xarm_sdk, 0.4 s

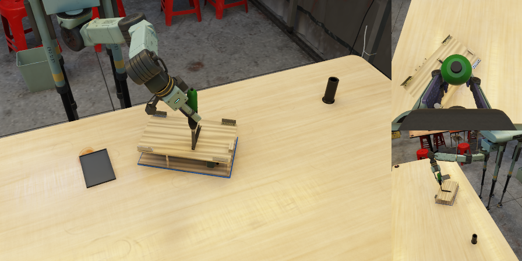R 846 253 980, -8 53 -84, 99 15 -1, 30. Base. Camera 1669 -11 1713, -69 23 -68, 34 94 -3
arm.set_servo_cartesian([846.0, 253.0, 979.8, -179.6, -32.7, 98.3])
arm.set_gripper_position(214)
base.move(0.0, 0.0, 0.0)

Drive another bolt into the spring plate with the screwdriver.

arm.set_servo_cartesian([846.1, 252.4, 989.6, -179.7, -32.7, 92.8])
arm.set_gripper_position(11)
